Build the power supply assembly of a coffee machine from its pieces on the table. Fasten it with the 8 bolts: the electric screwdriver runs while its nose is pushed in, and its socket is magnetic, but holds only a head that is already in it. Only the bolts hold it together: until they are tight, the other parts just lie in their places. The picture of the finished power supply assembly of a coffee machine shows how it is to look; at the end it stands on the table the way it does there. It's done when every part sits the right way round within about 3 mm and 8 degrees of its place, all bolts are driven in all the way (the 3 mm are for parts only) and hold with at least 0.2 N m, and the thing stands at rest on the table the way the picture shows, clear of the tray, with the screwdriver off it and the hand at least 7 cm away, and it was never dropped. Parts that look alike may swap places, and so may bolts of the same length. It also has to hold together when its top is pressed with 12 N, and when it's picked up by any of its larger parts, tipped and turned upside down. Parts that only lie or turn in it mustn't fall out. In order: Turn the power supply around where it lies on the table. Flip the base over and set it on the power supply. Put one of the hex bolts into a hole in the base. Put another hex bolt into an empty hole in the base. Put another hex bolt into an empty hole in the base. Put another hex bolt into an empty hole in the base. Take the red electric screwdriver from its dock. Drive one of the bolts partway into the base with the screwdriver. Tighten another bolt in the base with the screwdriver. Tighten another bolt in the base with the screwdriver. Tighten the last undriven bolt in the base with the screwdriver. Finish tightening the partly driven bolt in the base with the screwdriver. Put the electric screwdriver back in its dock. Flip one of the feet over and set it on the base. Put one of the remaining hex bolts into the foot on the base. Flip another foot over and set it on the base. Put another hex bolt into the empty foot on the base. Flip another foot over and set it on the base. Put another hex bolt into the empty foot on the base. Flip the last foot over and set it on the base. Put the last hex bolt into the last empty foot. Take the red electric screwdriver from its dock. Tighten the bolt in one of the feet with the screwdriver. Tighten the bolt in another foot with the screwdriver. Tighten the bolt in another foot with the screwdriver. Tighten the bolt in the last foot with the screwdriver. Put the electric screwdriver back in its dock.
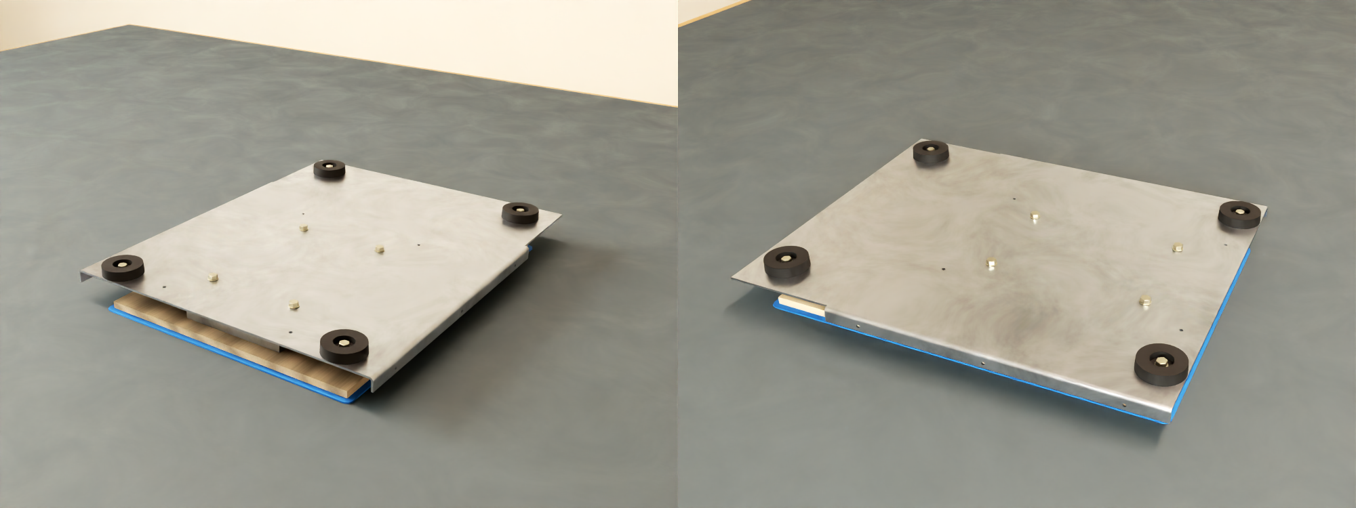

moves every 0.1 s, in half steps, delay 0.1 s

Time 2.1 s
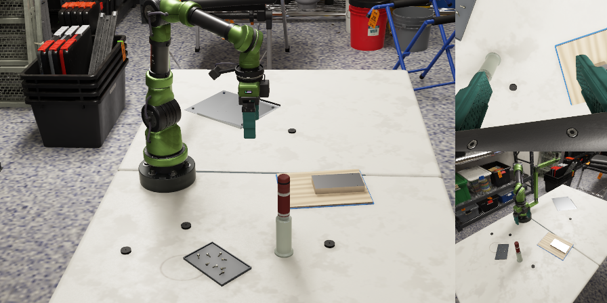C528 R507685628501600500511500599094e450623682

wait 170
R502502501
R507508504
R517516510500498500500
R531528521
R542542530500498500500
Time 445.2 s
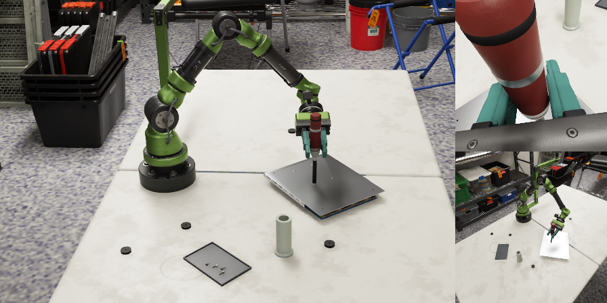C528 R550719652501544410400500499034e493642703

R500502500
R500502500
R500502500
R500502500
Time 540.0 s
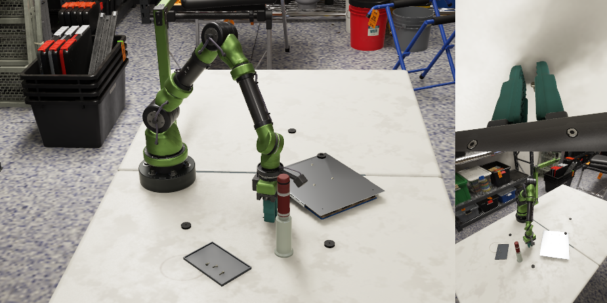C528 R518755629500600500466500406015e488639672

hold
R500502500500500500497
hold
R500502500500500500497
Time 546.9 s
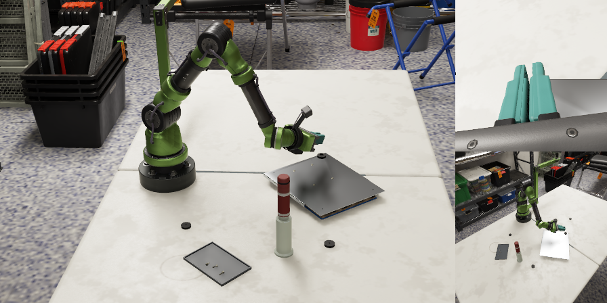C528 R560731698564536568571508430006e486640665

R514532527500496485500
R506532513498498492500
R499528504
R500520500
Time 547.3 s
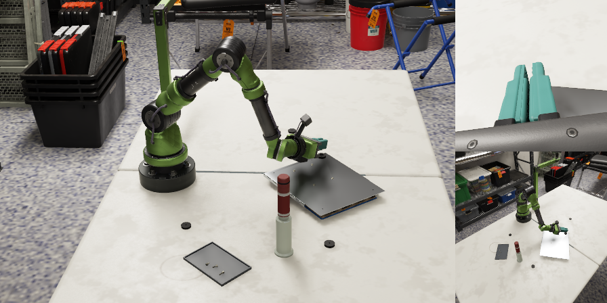C528 R562738703565530569573500431006e494648662

R500514500
R500510500
hold
hold
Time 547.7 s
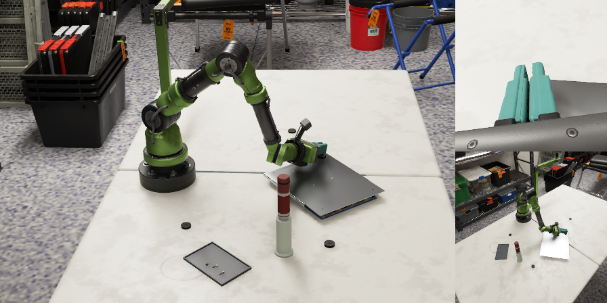C528 R562741703565531569573500431006e497651661

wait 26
R500502500
R500504500
R500504500
R500506500
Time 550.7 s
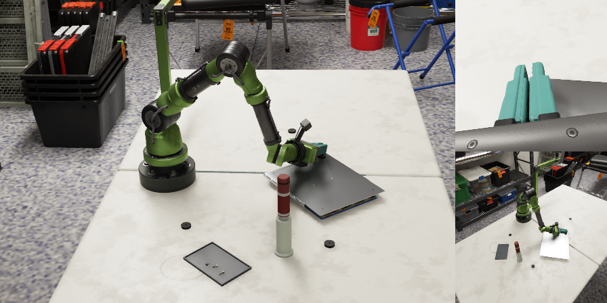C528 R562741703565531569573500431006e497651661

hold
R500504500
hold
R500502500
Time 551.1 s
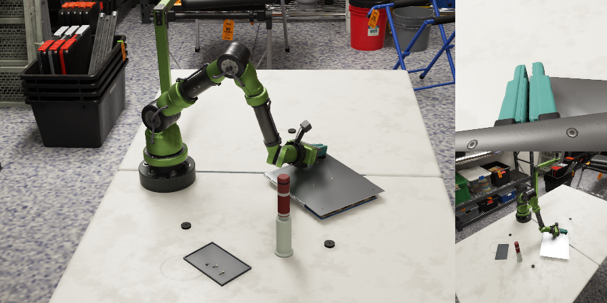C528 R562742703565531569573500431006e497652660

R499502498
hold
hold
R502500499
R502500501
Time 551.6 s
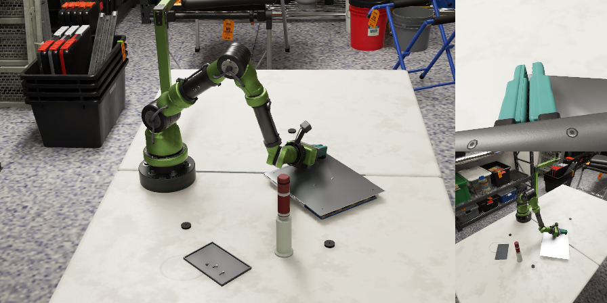C528 R562743703565531569573500431006e497652660

hold
R501500502
R499500502
hold
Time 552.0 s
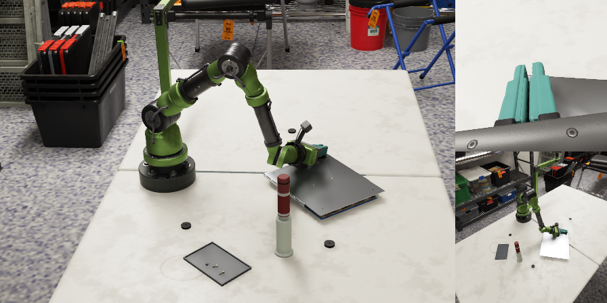C528 R563743703565531569573500431006e498652660

R498500501
R498500499
R499498496
hold
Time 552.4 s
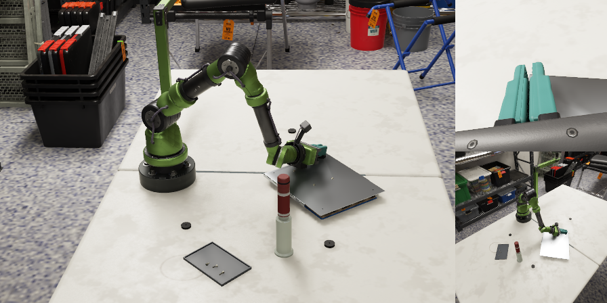C528 R562743703565531569573500431006e498652660

R501500498
hold
hold
R500502500
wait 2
R500504500
hold
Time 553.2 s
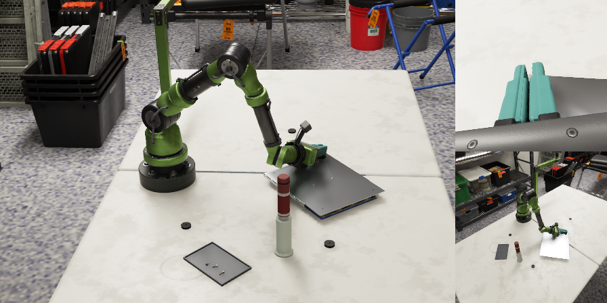C528 R562742703565530569573500431006e497652660

hold
hold
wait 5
R501500502
hold
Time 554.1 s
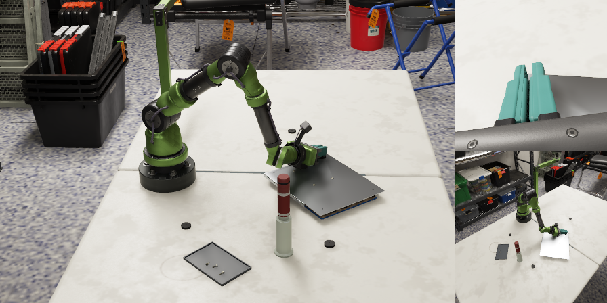C528 R562743703565531569573500431006e498652660

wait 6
R500500500500500500524
hold
hold
hold
hold
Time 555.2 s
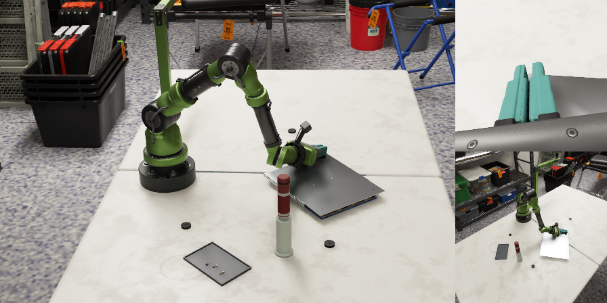C528 R562743703565531569573500431009e498652660

hold
hold
hold
hold
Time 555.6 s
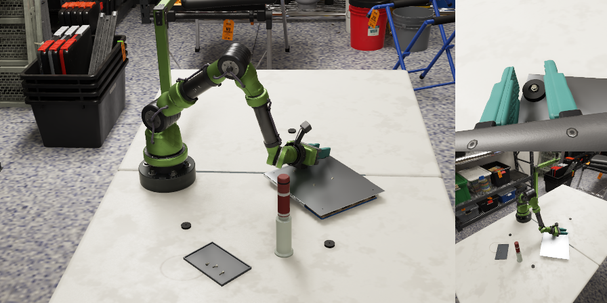C528 R562743703565531569573500431030e498652660

hold
hold
hold
hold
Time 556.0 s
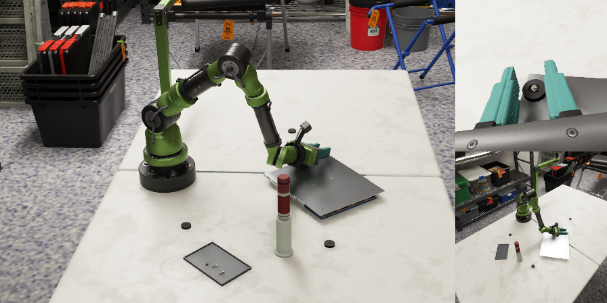C528 R562743703565531569573500431030e498652660

hold
hold
hold
hold
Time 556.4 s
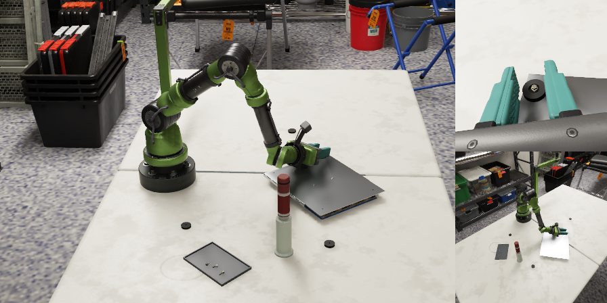C528 R562743703565531569573500431030e498652660

hold
hold
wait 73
R500496500
R499488498
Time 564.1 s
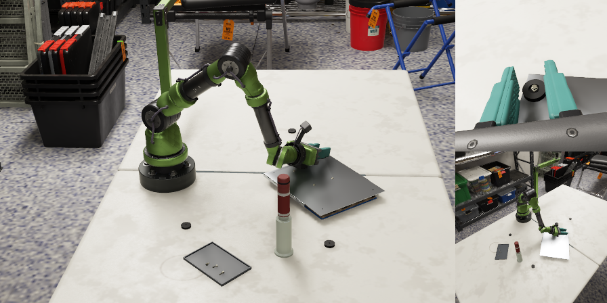C528 R562743703565531569573500431030e498652660

R496474495
R492458492
R488454495499500502500
R489472505493496506500
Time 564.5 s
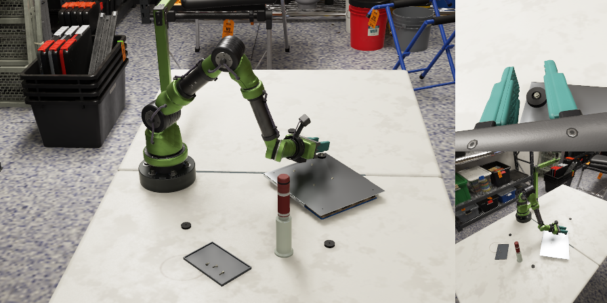C528 R561736702565531569573500431030e494648662

R490490517486490510500
R490502525480486516500
R488510530476484519500
R488512532476484519500
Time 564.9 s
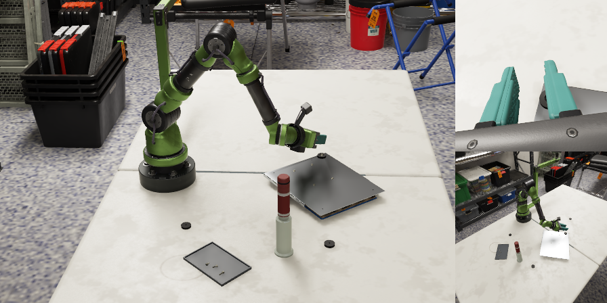C528 R559734706556545569578500437030e489641668

R488510532474486520500
R488510530474486518500
R489510528473484516500
R489508528473484516500
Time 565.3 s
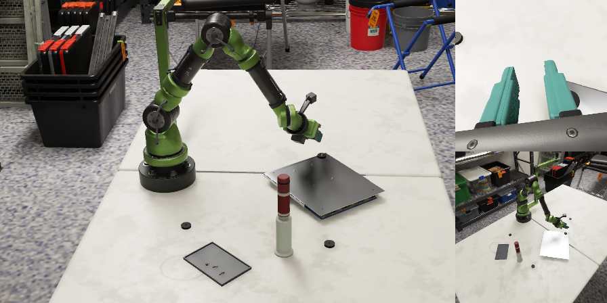C528 R556736714540565564585500447030e487637677

R489508528471484516500
R489508528471484514500
R489508526470486512500
R489508528472486512500
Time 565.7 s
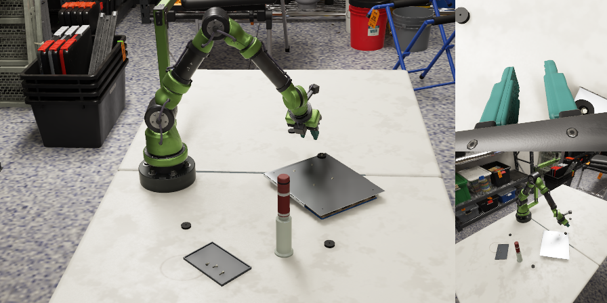C528 R554738720524582552591500458030e486635687

R490506530472484512500
R487508528470484511500
R487508527470484511500
R489506526469486509500
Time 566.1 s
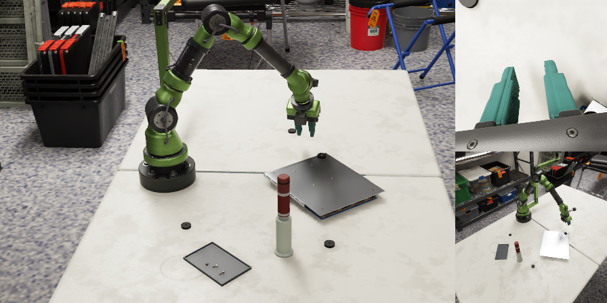C528 R551740726511593535595500470030e486636697

R492506523469486507504
R490506524469484507500
R490504525469484507511
R490504525468484505500
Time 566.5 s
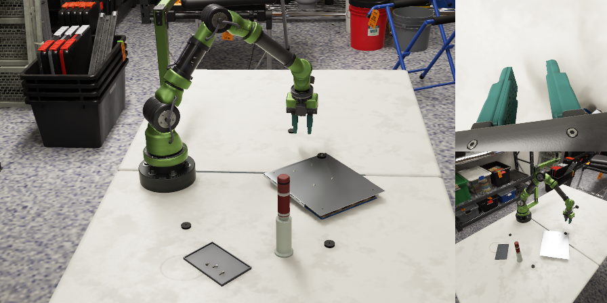C528 R549741733502600510599500483041e486639712

R490504524468484503503
R492504523468484503500
R492506525469486502500
R492506525469486500500
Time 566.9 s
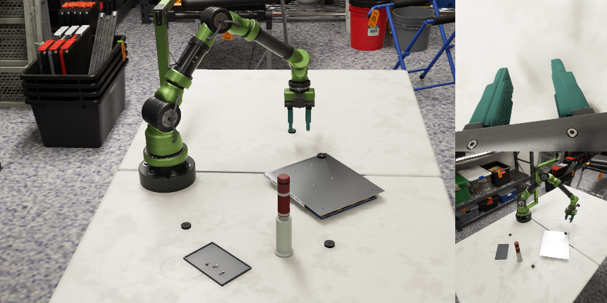C528 R547742738500599488600500494044e485643720

R492504523469484500500
R494502522469484500500e500530537
R496500524468484498500e505530532
R494500524468484496500e501530533
